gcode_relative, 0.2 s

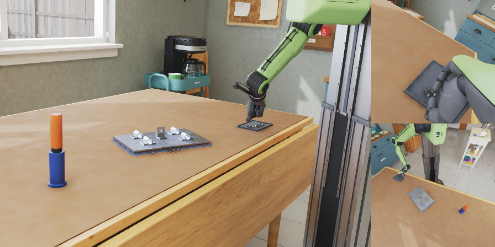R 31 -516 35, 10 -16 -98, -59 -80 7, 4, tips 17 33 106, 18 61 108, 6 43 74, -10 40 66. Base. Camera 657 1143 466, -20 -95 -25, -98 20 5

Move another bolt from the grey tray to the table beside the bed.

G91 G1 X-16.7 Y-7.7 Z-10.7 A2.3 B0.1 C2.9 S3.9
